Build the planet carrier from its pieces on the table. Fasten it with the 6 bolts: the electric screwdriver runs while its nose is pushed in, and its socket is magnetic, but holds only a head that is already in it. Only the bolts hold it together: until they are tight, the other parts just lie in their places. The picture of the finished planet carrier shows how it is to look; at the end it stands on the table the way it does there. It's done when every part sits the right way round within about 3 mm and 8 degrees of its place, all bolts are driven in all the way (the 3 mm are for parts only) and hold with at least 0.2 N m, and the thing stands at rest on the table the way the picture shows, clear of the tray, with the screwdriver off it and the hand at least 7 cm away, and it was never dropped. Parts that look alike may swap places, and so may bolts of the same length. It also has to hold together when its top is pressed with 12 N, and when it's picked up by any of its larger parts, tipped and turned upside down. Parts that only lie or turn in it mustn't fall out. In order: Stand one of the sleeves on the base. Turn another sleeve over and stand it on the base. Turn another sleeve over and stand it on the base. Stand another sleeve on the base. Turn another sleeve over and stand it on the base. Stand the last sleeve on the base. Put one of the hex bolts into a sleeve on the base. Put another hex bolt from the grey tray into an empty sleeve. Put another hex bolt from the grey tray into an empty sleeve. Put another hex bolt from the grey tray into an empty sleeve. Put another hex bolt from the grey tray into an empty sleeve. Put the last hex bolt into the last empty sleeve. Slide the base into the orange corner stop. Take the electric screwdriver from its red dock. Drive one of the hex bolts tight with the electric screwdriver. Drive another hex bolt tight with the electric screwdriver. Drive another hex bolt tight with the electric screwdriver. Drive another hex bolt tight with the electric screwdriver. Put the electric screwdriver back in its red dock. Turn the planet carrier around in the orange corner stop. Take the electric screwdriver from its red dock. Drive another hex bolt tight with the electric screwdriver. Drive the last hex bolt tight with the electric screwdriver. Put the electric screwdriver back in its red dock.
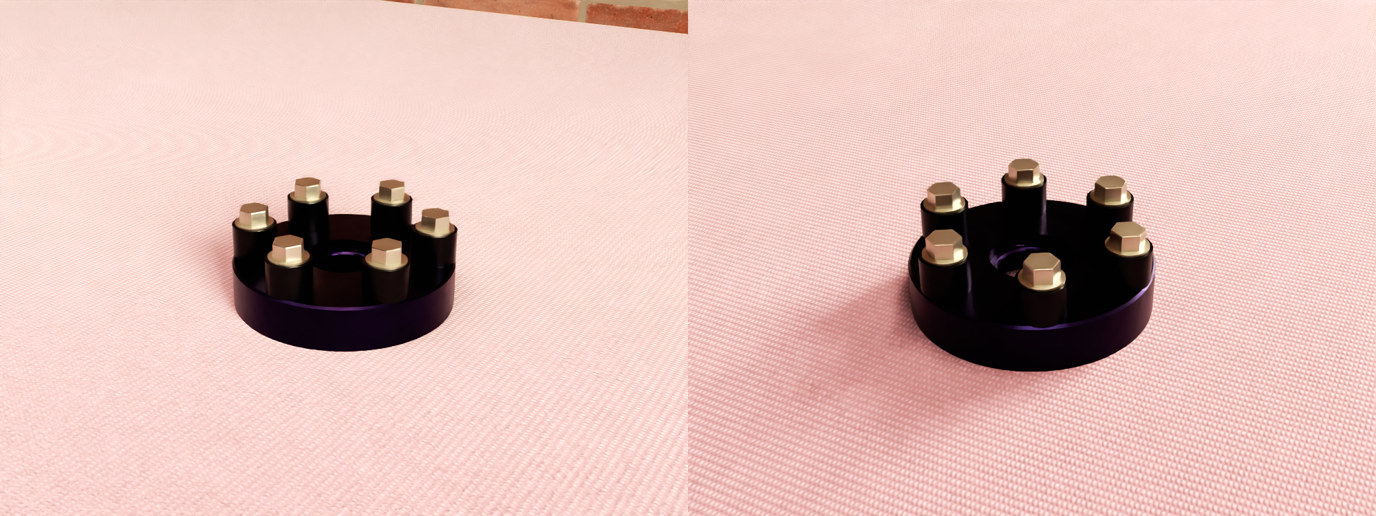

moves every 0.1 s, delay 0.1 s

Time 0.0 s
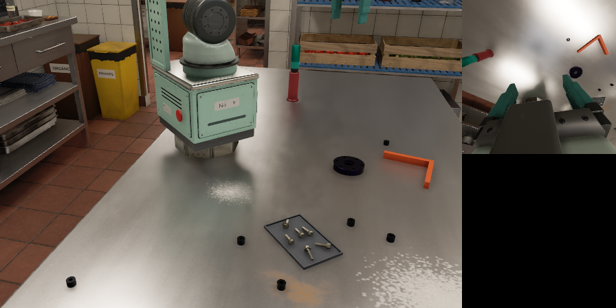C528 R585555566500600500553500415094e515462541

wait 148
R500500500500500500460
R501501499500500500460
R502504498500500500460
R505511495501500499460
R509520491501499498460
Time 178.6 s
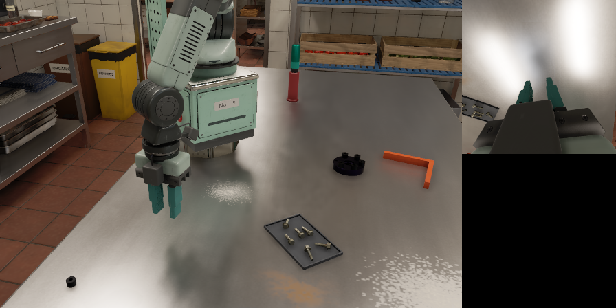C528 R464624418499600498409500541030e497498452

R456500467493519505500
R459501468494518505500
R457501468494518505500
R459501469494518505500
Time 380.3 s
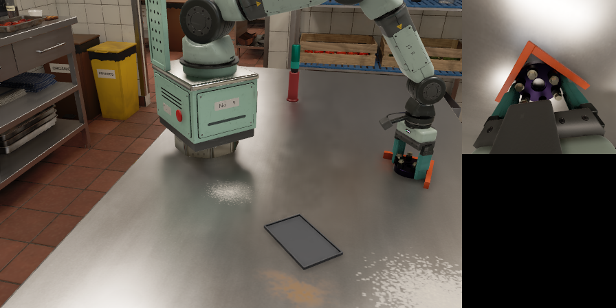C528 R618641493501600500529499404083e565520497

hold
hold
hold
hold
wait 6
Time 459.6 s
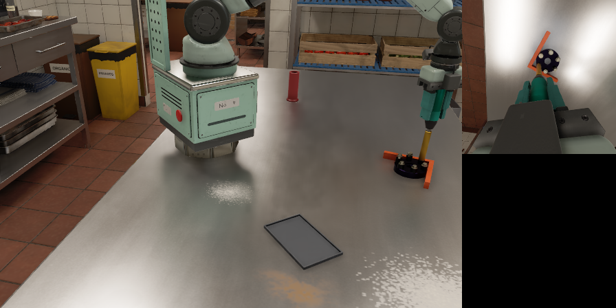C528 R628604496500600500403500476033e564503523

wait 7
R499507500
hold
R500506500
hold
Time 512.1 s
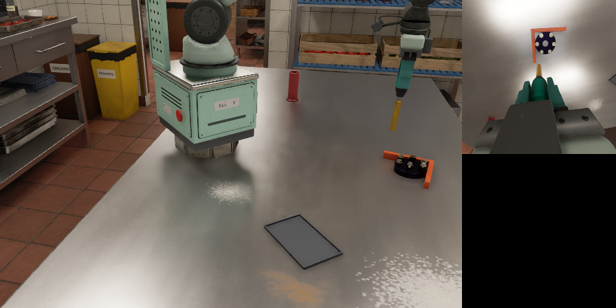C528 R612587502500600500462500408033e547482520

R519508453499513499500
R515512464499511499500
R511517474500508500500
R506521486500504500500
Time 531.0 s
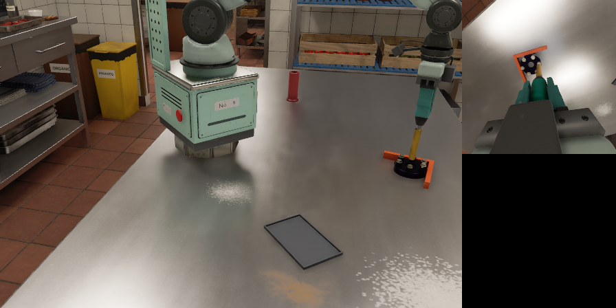C528 R616597485501600500446500416033e555492513

R505501499
R506501499
R506501499
R506500500
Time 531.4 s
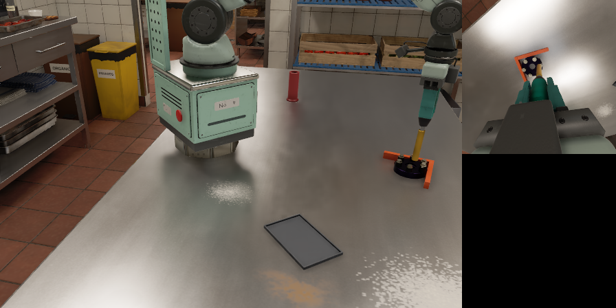C528 R619598485501600500446500416033e557494513

R506500500
R505501500
R505501499
R506500499
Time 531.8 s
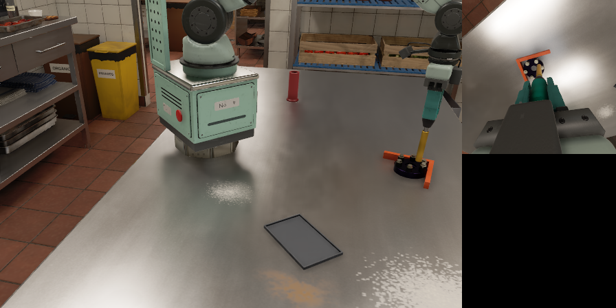C528 R621598485501600500446500416033e558496513

R506501499
R506501500
R505501500
R504501500
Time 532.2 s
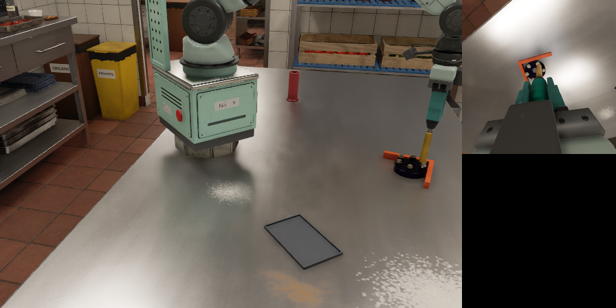C528 R624599485501600500446500416033e559498512

R502502499
R500502500
R500502500
R500502500
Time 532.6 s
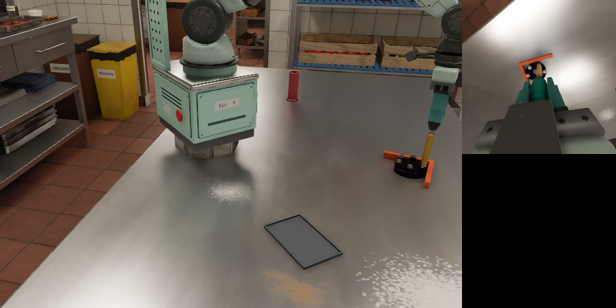C528 R625600485501600500446500416033e560499512

R500503500
R499503500
R500499500
hold
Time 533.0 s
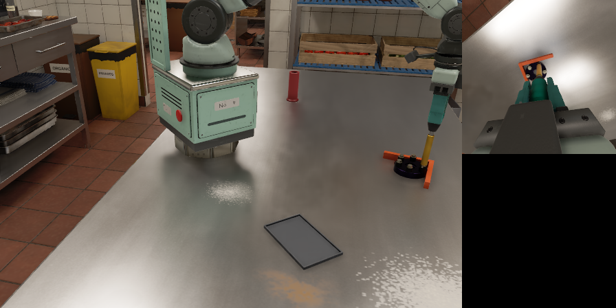C528 R625601485501600500446500416033e560499512

R500499500
hold
hold
hold
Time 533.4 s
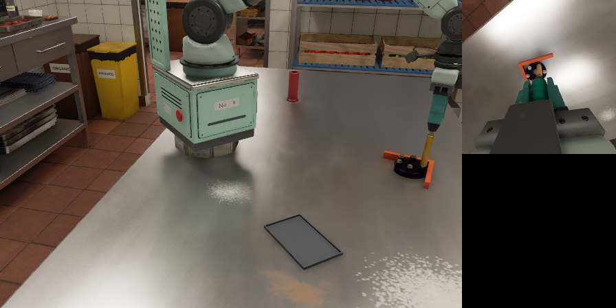C528 R625601485501600500446500416033e560499512

hold
R500501501499500500500
R500502502
R500504502
R500504501
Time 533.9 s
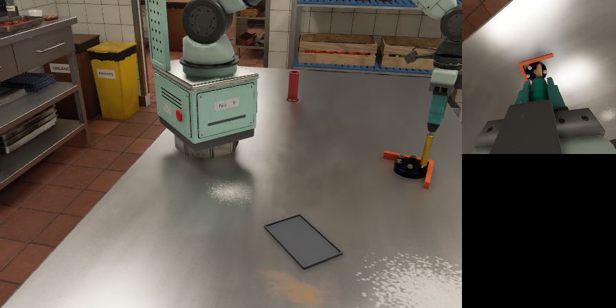C528 R625601485501600499446500416033e560499513

R500505502
hold
R499503502
R497503500
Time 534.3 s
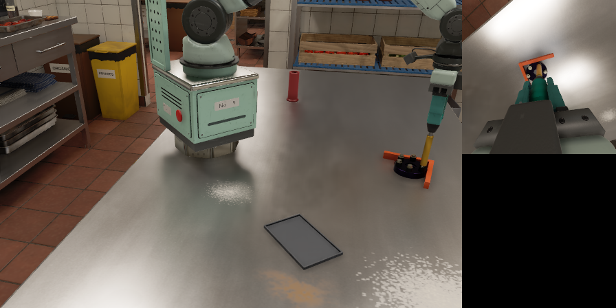C528 R625602486501600499446499416033e560500513

R498503499
R499503498
R500503498
R501502498
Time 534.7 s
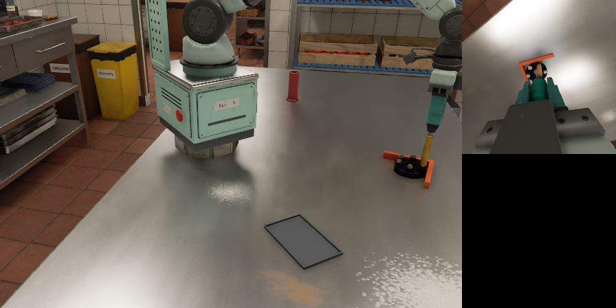C528 R624602485501600500446500416033e560499513

R501502500
R501503501
hold
R499503500
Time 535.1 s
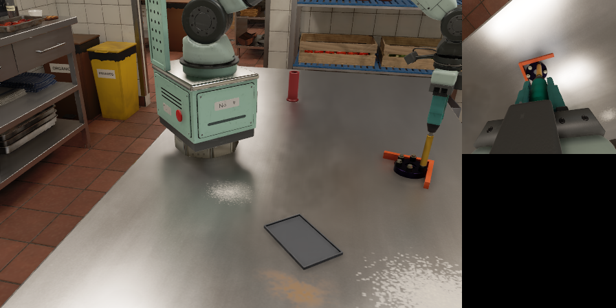C528 R625602486500600499446500416033e561500513

hold
hold
hold
hold
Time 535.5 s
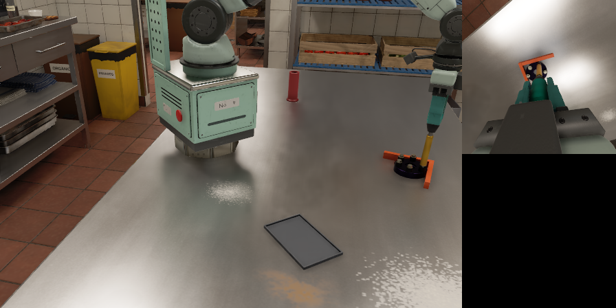C528 R625602486501600499446500416033e560500513

hold
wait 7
R500504500
R500505500
R500505500
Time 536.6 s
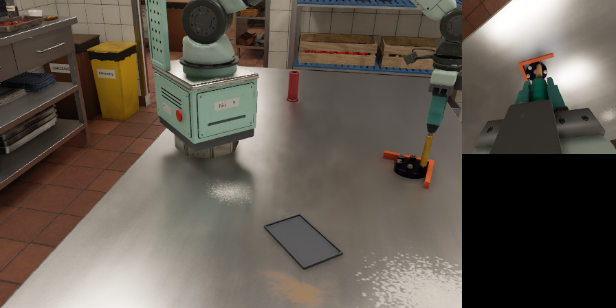C528 R625602486501600499446500416033e561500513

R499505500
R499506500
hold
R500505500
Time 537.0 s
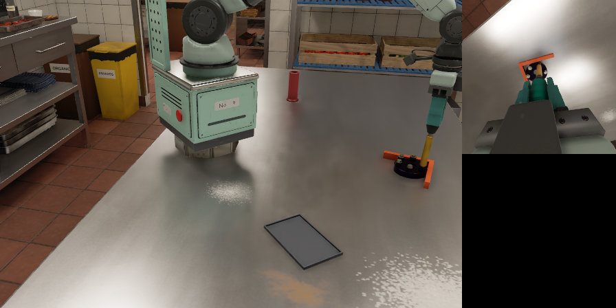C528 R625603486501600499446500416033e561500513

R500505500
R500506500
hold
R499506500
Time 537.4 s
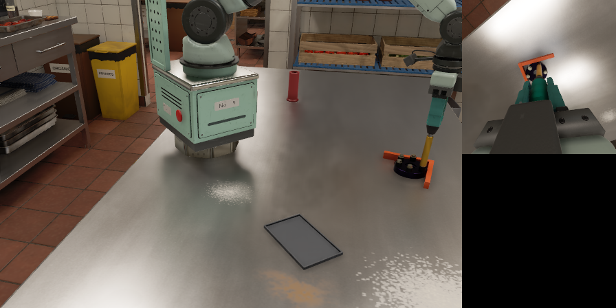C528 R625603486501600499446500416033e561501513

hold
hold
R500506500
hold
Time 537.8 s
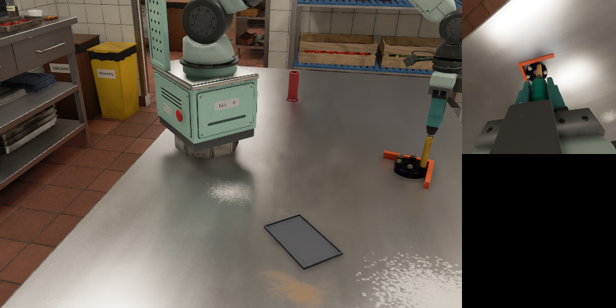C528 R625603486501600499446500416033e561501513

hold
R499506500
hold
R499506500
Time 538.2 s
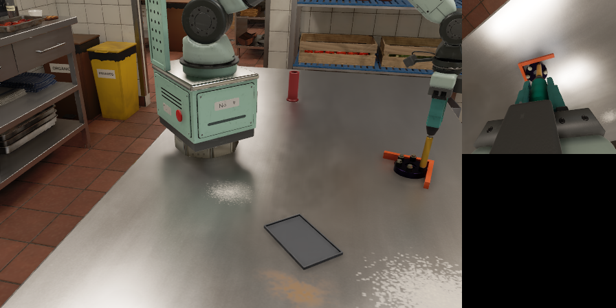C528 R625604486501600499446500416033e561501513

R500506500
R500506500
hold
R499506500
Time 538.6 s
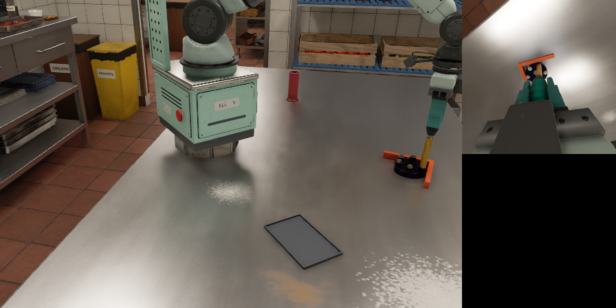C528 R625604486501600499446500416032e561501513

hold
hold
hold
R500507500
hold
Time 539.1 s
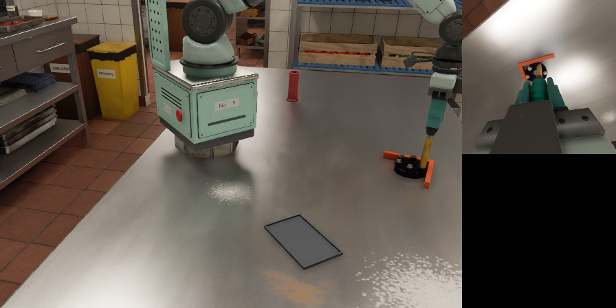C528 R625604486501600499446500416033e561501513

hold
R499506500
hold
hold
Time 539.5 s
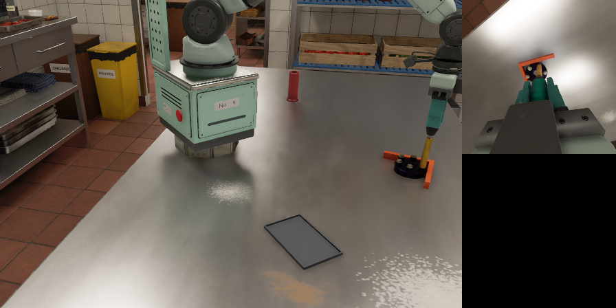C528 R625604486501600499446500416033e561501513

hold
hold
R500507500
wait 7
R499499500
R499483499
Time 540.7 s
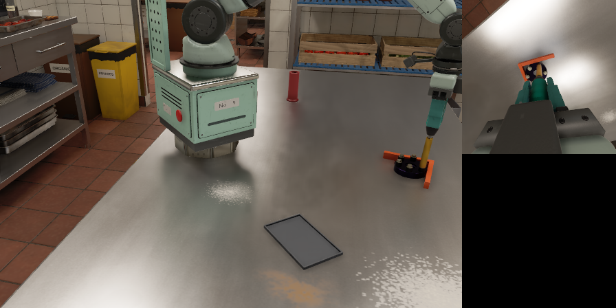C528 R625604486500600499446500416033e561501513

R499476499
R500482499
hold
hold
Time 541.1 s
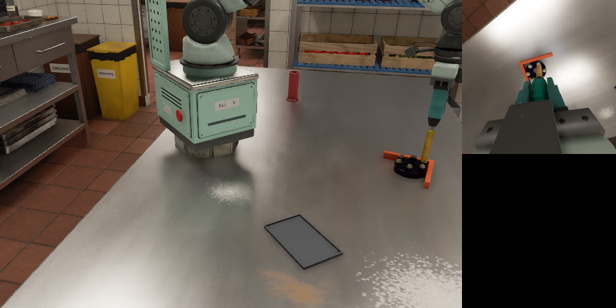C528 R624597485501600499446500416033e559497513

hold
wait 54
R500498500
R500494500
R500488500
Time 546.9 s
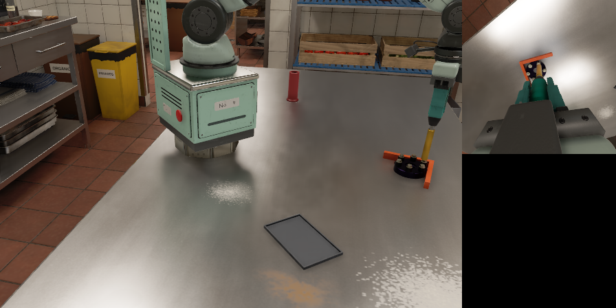C528 R624597485501600499446500416033e559497513

R500479501
R499473503
R497477509500498500500
R492488518500495500500
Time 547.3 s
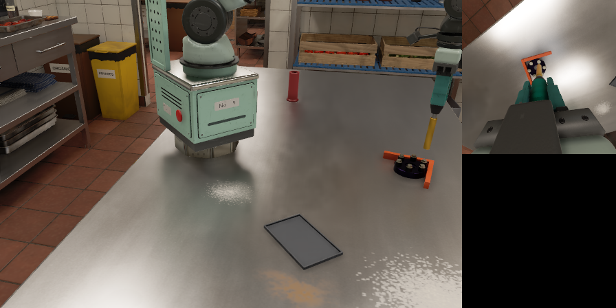C528 R624588486501600499446500416033e557494514

R487494531500491500500
R482494541500488500500
R479493548500486500500
R477493551500485500500
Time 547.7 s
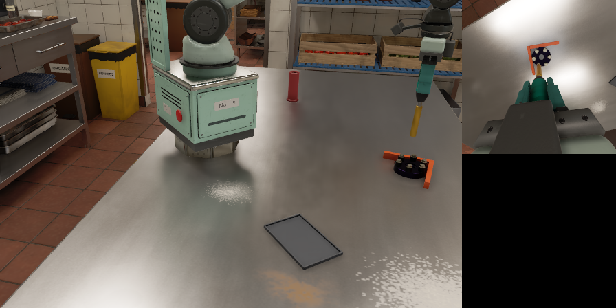C528 R618586500502600499458500409033e552486520

R477493552500484501500
R477492552501484501500
R477492550501485500500
R478493552500485500500
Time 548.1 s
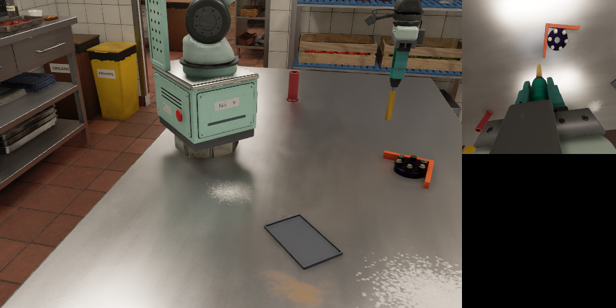C528 R608583522501600500480500402033e543477529

R478494551500485500500
R477493553500485500500
R477493551500486501500
R478493552500485501500
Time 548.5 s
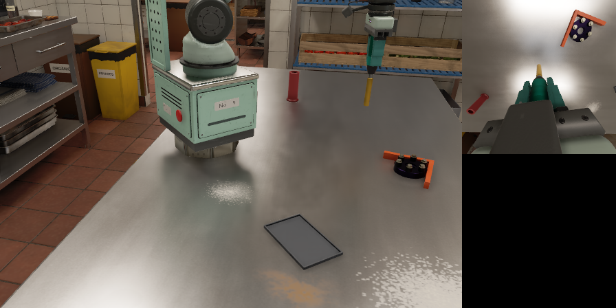C528 R597580546502600500504500400033e533471539

R478493552500485500500
R478493552501485500500
R478494551500485500500
R478494552500484500500
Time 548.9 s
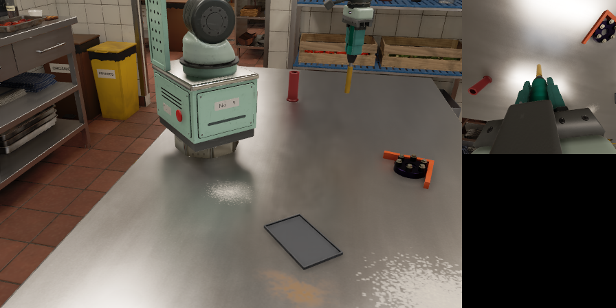C528 R588578568502600500527500404033e528468545

R478493551500485500500
R477492552501485500500
R477492551501485500500
R477492552500485500500
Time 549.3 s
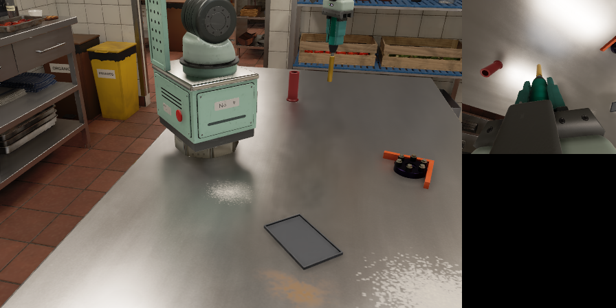C528 R578575590502600501548500412033e523468552

R478493551500485501500
R478493553500485501500
R479494551500485500500
R477493552500484500500
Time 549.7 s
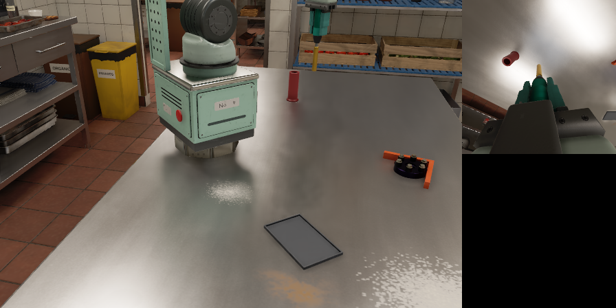C528 R569572612501600501566500425033e522470560

R478494548501486500500
R479497546501487500500
R483505538500489500500
R488513526500492500500
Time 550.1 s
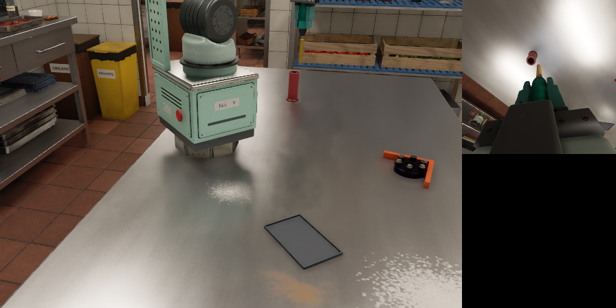C528 R561571630501600501578500438033e522473567

R494515514
R498512506501498500500
R500506501
R500502500500500500500
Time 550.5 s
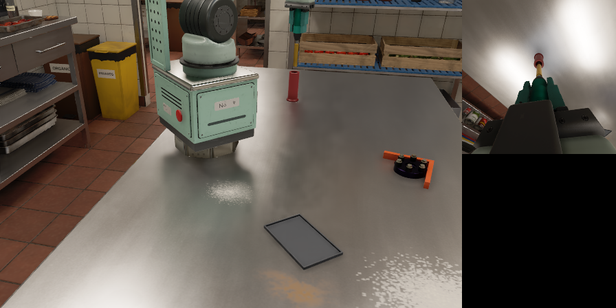C528 R558577635501600502582500442033e523477573

hold
hold
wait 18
R500501500
R500504500
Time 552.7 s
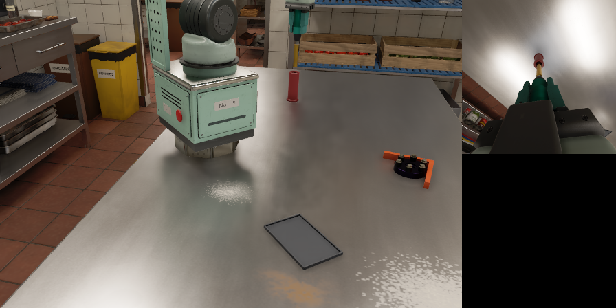C528 R558577635501600501581500442033e523477573

R500509500
R500514500
R500519500
R500524501
